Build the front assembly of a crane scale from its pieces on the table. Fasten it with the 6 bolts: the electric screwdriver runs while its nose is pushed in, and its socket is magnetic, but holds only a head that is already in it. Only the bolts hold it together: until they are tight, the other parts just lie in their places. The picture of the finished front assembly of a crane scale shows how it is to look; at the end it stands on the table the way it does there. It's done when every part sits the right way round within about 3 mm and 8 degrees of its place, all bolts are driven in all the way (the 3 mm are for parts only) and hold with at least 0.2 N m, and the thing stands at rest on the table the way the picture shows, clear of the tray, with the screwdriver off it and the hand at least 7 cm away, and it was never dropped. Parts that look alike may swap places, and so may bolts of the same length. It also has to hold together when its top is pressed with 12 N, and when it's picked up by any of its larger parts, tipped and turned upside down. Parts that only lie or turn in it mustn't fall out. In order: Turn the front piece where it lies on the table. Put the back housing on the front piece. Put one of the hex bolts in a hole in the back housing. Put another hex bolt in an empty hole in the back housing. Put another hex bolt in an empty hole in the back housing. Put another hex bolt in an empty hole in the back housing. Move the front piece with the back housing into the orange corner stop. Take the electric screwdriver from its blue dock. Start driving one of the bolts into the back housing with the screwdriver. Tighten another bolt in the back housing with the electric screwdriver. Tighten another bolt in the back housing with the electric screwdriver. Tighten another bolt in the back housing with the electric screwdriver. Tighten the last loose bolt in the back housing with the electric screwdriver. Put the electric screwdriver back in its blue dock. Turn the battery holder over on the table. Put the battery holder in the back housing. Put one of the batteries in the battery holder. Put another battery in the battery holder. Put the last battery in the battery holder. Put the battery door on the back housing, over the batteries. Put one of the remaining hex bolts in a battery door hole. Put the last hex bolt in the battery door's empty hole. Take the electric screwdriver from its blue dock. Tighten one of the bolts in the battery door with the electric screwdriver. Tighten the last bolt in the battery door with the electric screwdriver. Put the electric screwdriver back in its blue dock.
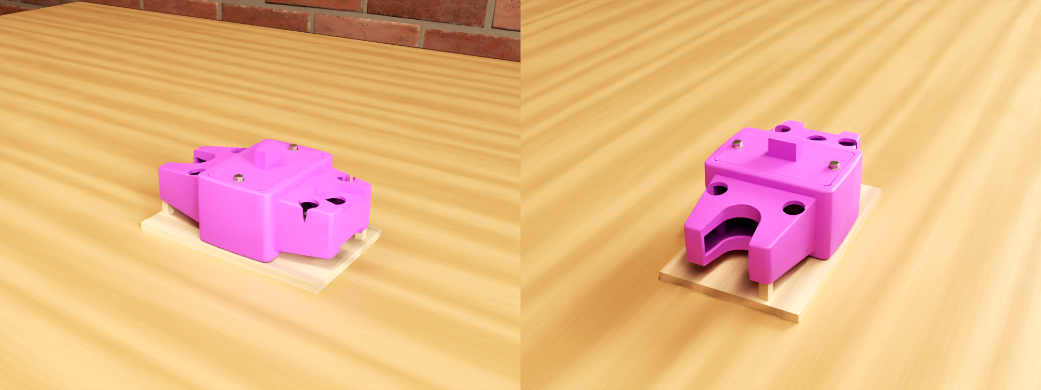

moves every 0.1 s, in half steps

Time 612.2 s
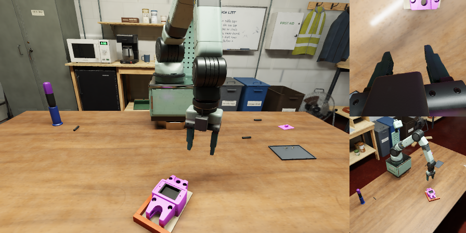C523 R527572362501600499405501532058e521445407

R575500574500484500500
R577502571502484499500
R579504571502482499500
R576506569500482500500
R574508570500482500500
